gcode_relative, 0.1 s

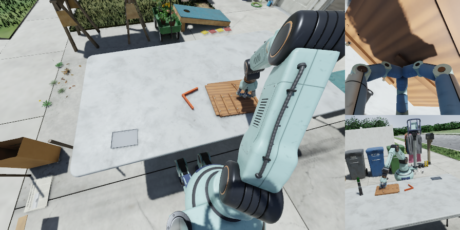R 391 -396 33, -7 -35 -94, 94 30 -18, 0, tips 0 -8 132, 7 3 133, -7 3 132. Base. Head -14 62. Camera 41 194 650, 46 -11 -88, -24 -97 0

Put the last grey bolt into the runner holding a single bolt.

G91 G1 X1.2 Y0.8 Z0.6 A0.0 B0.0 C0.0 S0.4
